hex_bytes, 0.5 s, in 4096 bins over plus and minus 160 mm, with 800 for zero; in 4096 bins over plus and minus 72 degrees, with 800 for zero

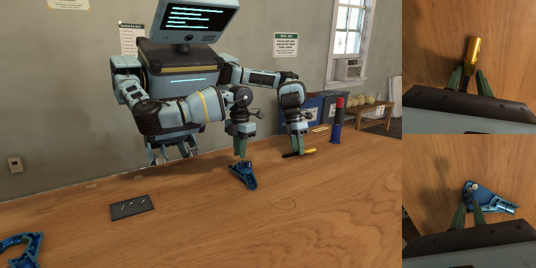R 127 318 773, 0 100 0, 57 0 -82, 18. L 385 361 875, 14 97 -22, 17 -24 -96, 33. Base. Camera 1143, -1 29 96, 100 5 0

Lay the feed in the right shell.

800800800800800800D5E72A8247F195B8037F5B26800800800
